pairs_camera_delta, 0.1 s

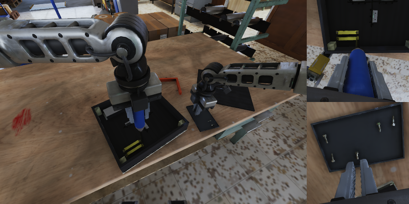R 199 41 595, -1 66 75, 27 72 -64, 10. L -41 39 361, 0 67 75, 94 -26 23, 31. Base. Head -1 48. Camera 1272, 0 -67 -75

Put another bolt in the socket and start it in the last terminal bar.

R: position x=+0 y=+8 z=+8 rotation rx=-0.1 ry=+0.6 rz=+0.2 | L: position x=+0 y=-1 z=-1 rotation rx=+0.1 ry=-0.1 rz=+0.0 grip=-31 | base forward=+0 left=+0 turn_left=+0.0
